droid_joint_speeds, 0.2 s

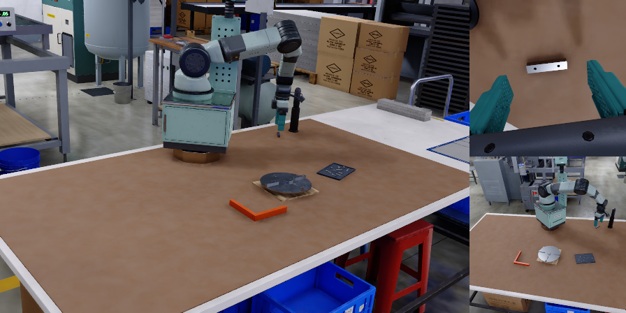R joints -102 70 49 98 -70 49 -94, -351 326 53, 0 0 -100, 99 14 0, 85. Camera 1976 261 739, -94 -5 -35, -8 99 7

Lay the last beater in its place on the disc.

[-0.05, 0.06, -0.03, -0.06, -0.01, 0.01, -0.01, 0.10]
